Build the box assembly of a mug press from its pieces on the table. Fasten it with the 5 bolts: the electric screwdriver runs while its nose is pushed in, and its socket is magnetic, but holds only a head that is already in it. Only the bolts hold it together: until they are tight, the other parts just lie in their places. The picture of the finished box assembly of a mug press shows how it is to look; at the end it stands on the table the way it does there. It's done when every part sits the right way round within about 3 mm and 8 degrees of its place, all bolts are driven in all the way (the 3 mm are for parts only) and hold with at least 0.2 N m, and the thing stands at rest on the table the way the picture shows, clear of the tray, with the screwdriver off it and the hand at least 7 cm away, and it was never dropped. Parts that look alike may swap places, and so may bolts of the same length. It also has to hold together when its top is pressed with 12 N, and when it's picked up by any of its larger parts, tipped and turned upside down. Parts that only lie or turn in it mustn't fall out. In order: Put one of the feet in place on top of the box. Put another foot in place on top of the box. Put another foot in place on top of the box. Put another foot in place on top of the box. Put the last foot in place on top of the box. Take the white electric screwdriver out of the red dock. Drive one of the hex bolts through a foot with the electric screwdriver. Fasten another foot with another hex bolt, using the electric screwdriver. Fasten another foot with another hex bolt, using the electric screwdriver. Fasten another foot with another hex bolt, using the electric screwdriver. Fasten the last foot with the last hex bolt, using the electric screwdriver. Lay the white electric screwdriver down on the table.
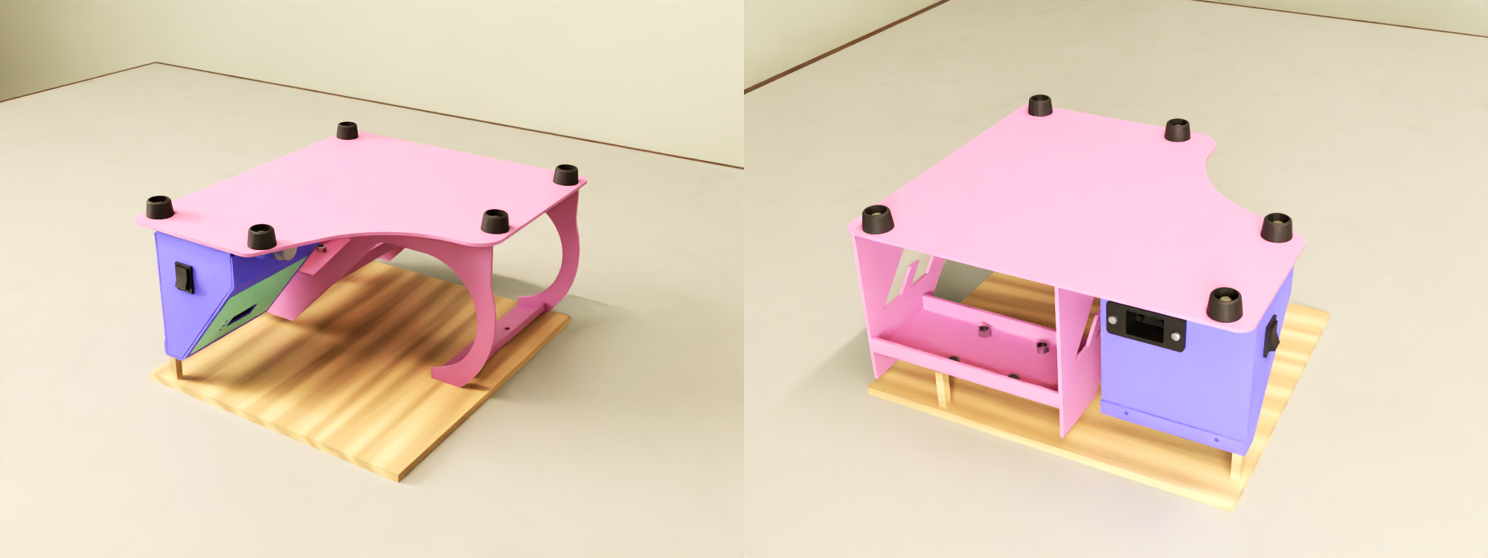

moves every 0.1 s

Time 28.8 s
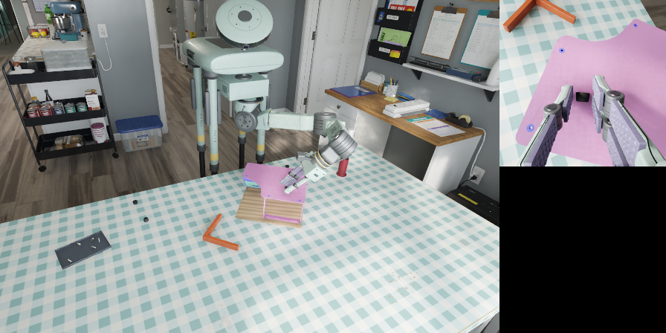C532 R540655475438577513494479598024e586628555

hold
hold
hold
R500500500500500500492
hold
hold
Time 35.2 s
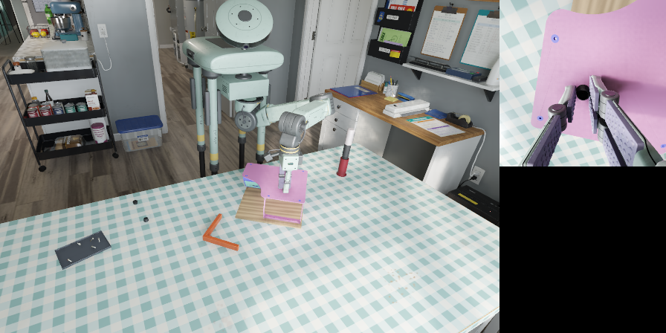C532 R537656476500600500494500600016e580607554

hold
R500500500500500500504
hold
hold
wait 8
R500495500
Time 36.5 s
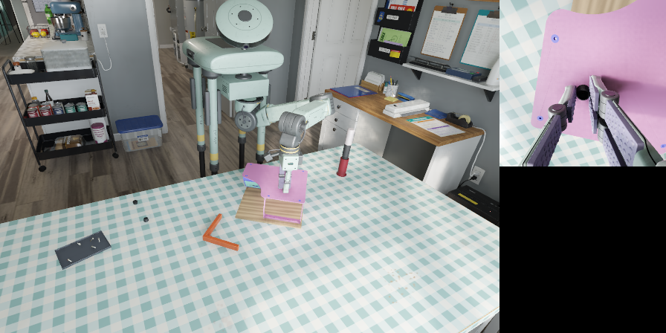C532 R537656476500600500494500600016e580607554

R499489498
R499485492500505500500
R500485484500510500500
R501487479500514500500
R502491478500515499500
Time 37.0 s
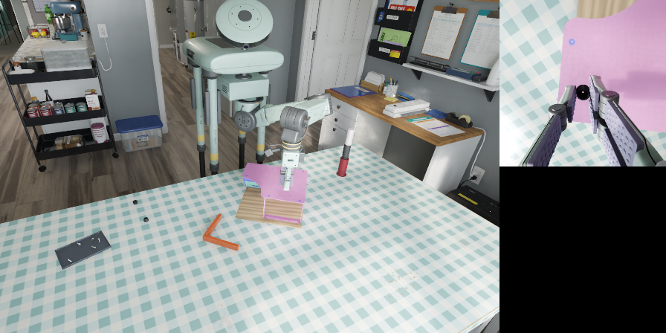C532 R537649469500600501510499600016e576605549

R502494481499512499500
R500497487499508500500
R500499494
R500500498500501500500
hold
hold
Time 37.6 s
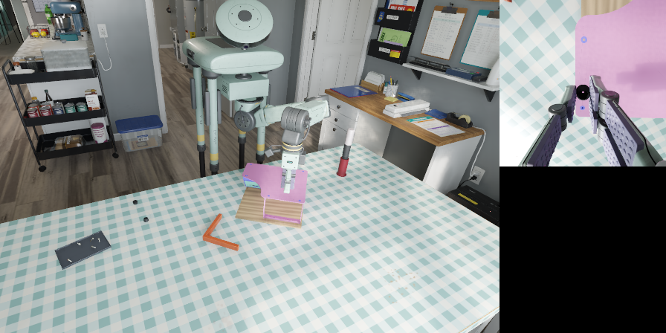C532 R537648464500600500520500598016e573606544

hold
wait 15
R496502501
R490505502
R483508503
R478509503
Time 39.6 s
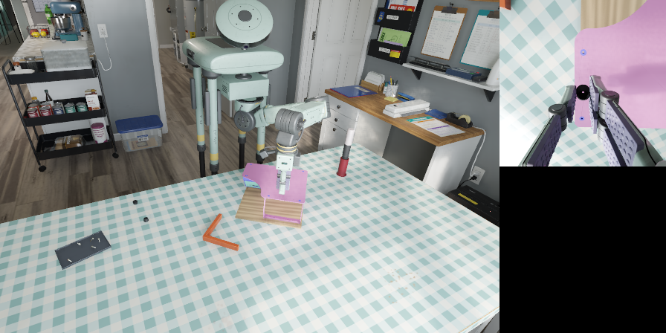C532 R532650465500600500520500598016e573606543

R476510503
R478509504
R483508504
R488507503
R492507501
